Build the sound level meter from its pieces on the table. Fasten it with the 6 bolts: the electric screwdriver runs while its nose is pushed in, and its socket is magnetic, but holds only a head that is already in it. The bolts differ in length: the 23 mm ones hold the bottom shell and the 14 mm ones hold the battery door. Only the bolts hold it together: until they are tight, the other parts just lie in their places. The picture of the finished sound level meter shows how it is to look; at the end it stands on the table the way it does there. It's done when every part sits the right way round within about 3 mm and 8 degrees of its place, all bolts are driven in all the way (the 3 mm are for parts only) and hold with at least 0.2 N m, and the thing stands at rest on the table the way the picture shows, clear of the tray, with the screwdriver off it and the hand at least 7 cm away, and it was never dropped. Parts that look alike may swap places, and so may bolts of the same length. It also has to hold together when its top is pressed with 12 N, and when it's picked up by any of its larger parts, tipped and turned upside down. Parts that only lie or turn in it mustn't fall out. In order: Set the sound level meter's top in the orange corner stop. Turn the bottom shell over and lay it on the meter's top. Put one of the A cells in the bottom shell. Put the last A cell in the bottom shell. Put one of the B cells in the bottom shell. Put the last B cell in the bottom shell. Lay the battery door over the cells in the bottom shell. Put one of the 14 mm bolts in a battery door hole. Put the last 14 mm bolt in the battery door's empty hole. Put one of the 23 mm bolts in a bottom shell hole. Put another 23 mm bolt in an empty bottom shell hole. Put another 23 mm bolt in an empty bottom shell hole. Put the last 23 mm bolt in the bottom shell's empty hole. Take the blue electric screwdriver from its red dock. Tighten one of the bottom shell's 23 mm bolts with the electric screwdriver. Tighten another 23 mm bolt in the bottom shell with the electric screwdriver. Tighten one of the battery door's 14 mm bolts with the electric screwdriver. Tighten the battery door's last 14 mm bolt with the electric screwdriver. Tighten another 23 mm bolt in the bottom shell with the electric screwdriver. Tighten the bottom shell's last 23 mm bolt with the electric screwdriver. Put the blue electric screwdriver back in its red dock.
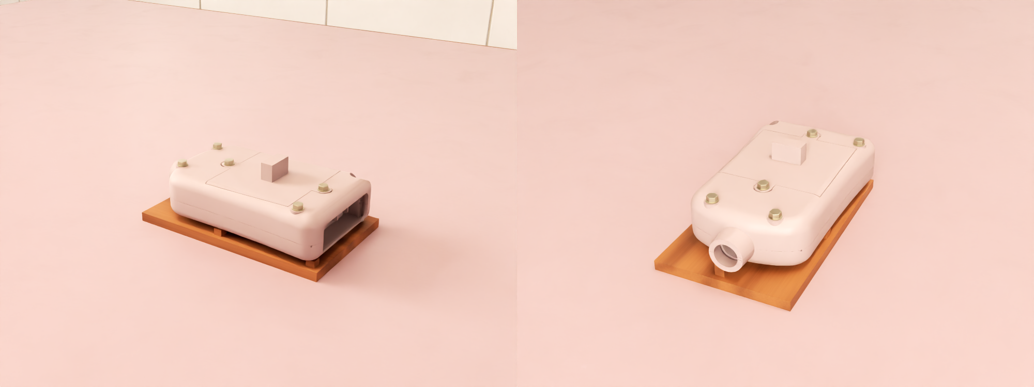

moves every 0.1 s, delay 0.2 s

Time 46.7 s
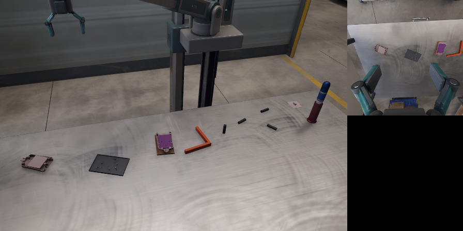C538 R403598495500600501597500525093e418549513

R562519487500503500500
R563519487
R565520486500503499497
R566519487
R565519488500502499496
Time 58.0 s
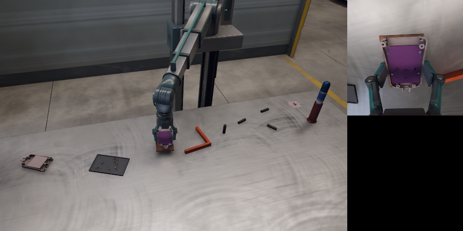C538 R487710481500600501600500503071e495648506

R509497502500524500500
R509497502500523500500
R509498502500523499500
R509498503500523499500
R509498503500524500500
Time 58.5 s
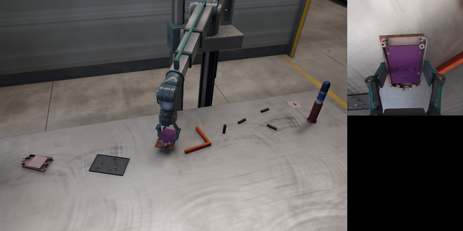C538 R491708482500600501595500469071e498646507

R509498503500523500500
R509498503500523500500
R509498502500523500500
R508499502500523500500
R508499502500523500500
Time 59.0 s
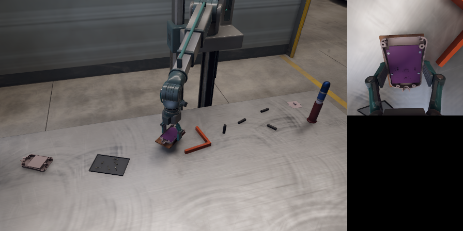C538 R494707483501600501578500438071e501646508

R508499503500523500500
R509498503500524500500
R509498503500524500500
R509498502500523500500
R509498502500523500500
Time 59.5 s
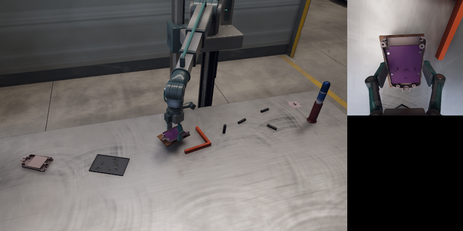C538 R498707485501600501552500414071e505645509

R509498502500523500500
R509499503500523500500
R509499503500523500500
R509499503500523500500
R509499502500524499500
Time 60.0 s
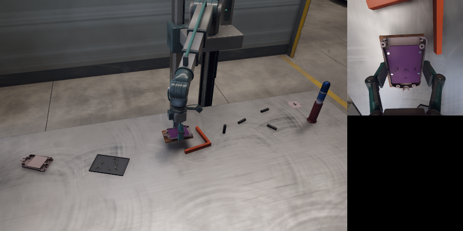C538 R502706486501600501519501402071e508645510

R509499502500524499500
R509499501500523500500
R509499501500523500500
R508498502500523500500
R508498502500523500500
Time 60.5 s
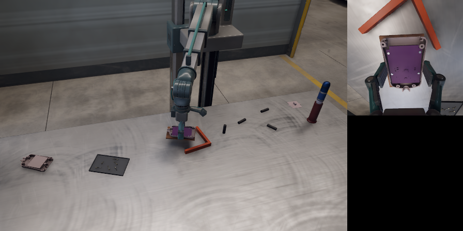C538 R505706487501600501484501401071e512644511

R508498503500523500500
R509498503500523500500
R509499503500524500500
R509499503500524500500
R509499502500523500500
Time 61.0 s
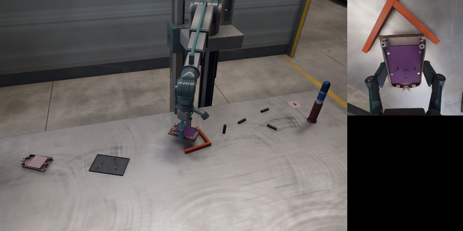C538 R509705488501600500451501413071e515644513

R509500502500523500500
R509500502500523500500
R509500502500523500500
R509501503500523500500
R508503503500521500500
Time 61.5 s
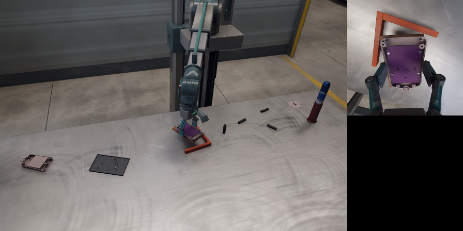C538 R513705490501600500424501435071e518644514

R506510502500516500500
R503514500500510500500
R501513500500505500500
hold
hold
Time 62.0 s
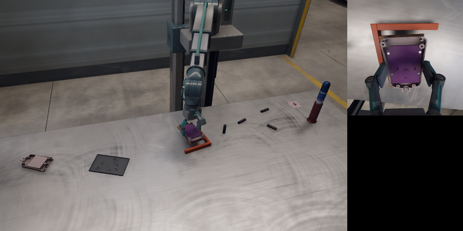C538 R516709491501600500410501457071e520647514

hold
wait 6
R500501500
R500507500
R501514499500501500500
R501518500
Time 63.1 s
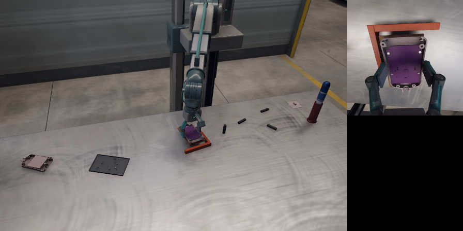C538 R516710491501600500410501457071e520648514

R501517500500501500508
hold
R500505500500500500514
hold
R500501500500500499497
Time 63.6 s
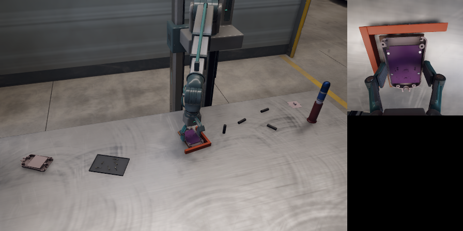C538 R516716490501600500409501458079e520653514

hold
hold
hold
hold
hold
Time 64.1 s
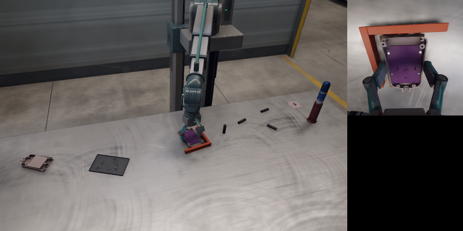C538 R516716490502600500409501458076e520653514

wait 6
R500494500
R500486501
R500478501
R500475501
R500479500
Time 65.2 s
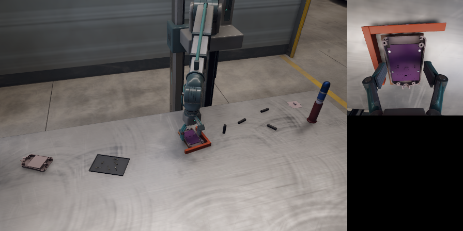C538 R516713491502600500409501458076e520650514

R500488500
hold
hold
hold
hold
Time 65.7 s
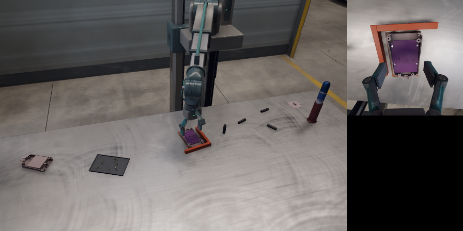C538 R516707491502600500409501458076e520646515

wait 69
R500499500
R500492500
R499485500
R500480500
R500480500
R500486500
R500492500
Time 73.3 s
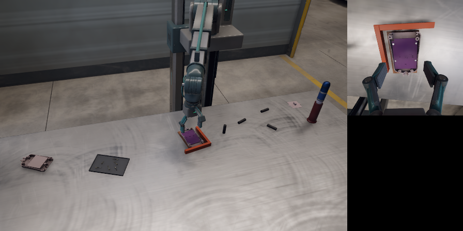C538 R516701491502600500409501458076e520641515

hold
hold
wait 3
B500496500
B500486500
B500473500
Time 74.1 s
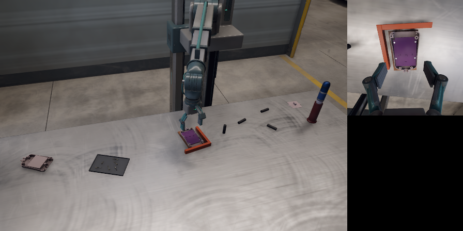C538 R516699491502600500409501458076e519639515

B500461500
B500451500
B500443499
B499437499
B499434499
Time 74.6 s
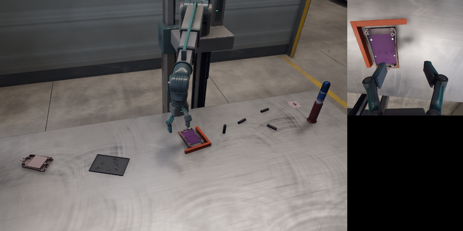C538 R495699485501600500409501458076e499639509

B500434500
B500436500
B500441500
B500449500
B500458500
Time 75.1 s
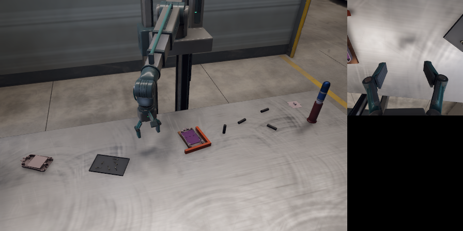C538 R462699476502600500409502459076e466639500

B500469499
R501500500 B500481499
hold
R502500500500500501500
hold
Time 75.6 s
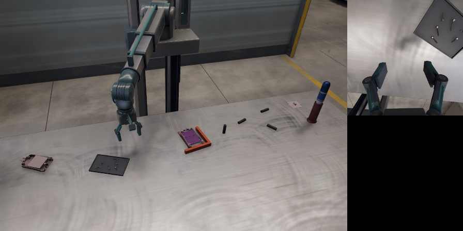C538 R448700472502600500409502459076e452639496

hold
hold
hold
hold
hold
hold
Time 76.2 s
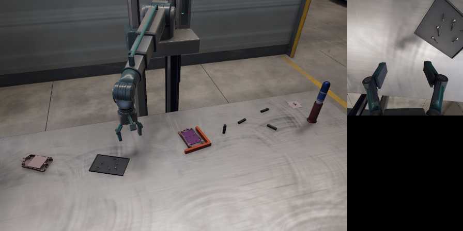C538 R448700473501600500409501459076e453639496

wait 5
R499497500
R496488499499499500500
R489480498498497499504
R471477495496493498500
R454480492494489496500
R441488489492486495500
R437495488491484495500
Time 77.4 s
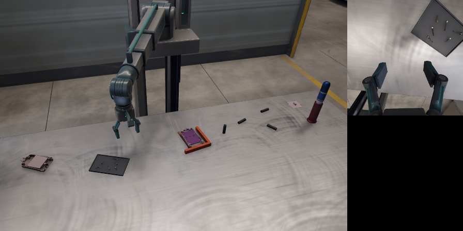C538 R443693471503600497411501454081e444633497

R437500487491484495500
R437504487491484494500
R437505487492484493500
R437505487492483493500
R437505487492483493500
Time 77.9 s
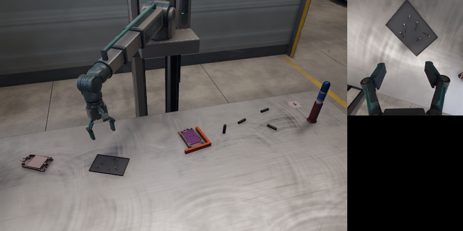C538 R416692465514598486424501435080e415634496

R437505488492484492505
R436506488493484492500
R435507488494484491503
R435508487494484491500
R435508487495484491500
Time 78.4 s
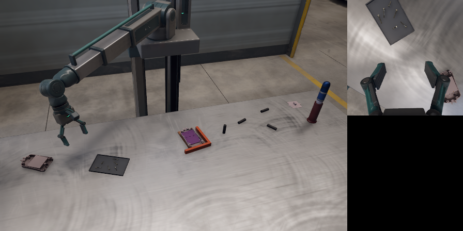C538 R389694459530594481443501418084e382638491

R438509488495484491500
R440511489496485492500
R444514489496486492500
R448518489497487492500
R454522490498488493505
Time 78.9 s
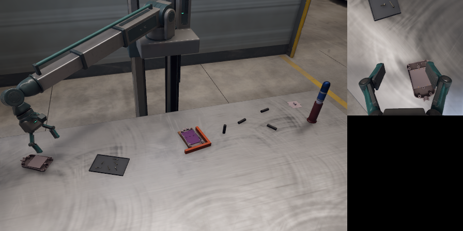C538 R362698454546587483464501407083e349646482

R462525491498490494500
R474526494499494496500
R485525497500497498496
R495518499500499499500
hold
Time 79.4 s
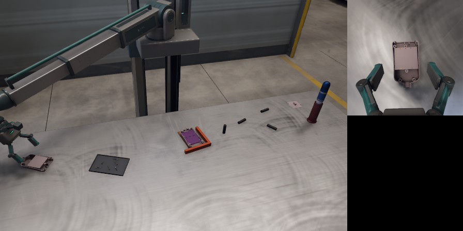C538 R345708450557582488478500402088e329658475

hold
hold
hold
hold
hold
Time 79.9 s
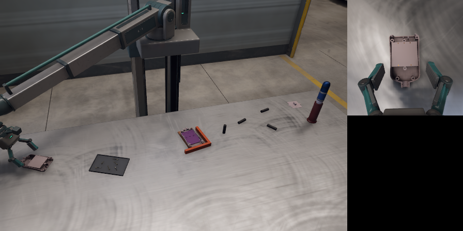C538 R344711449557581488479501402085e329660475

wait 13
R500501500
R500506500
R501512500
R501516500
R501516500
hold
R500505500
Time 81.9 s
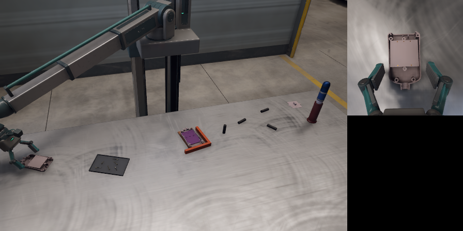C538 R344716449557581488479500402085e329664475

hold
R500500500500500500489
hold
hold
hold
R500500500500500500494
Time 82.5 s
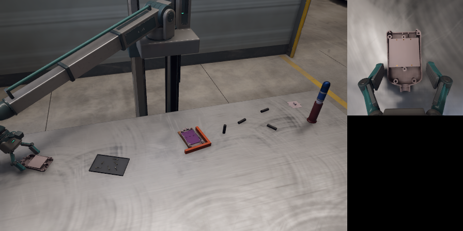C538 R345717449557581488479501402076e329665475

hold
hold
hold
R500500500500500500490
R500500500500500500490
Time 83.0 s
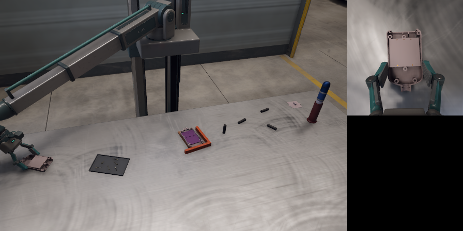C538 R345717449557581488479501402069e329665475

R500500500500500500490
hold
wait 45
R500499500
R500491500
R500479500
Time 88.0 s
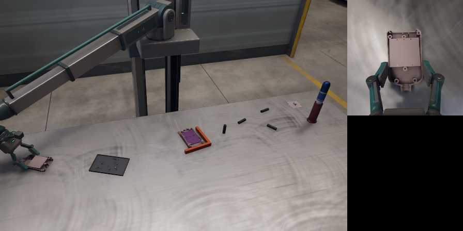C538 R344717449557581488479501402069e329665475

R500461500
R502448499
R514444503501499503500
R530448508502497507500
R545459513502495510500
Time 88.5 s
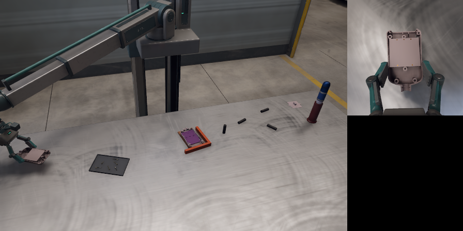C538 R345701449556582488479501402069e330650475

R553469515502494513500
R557478516503494514500
R561483516503494514500
R564485516502494514500
R565487517502494515500
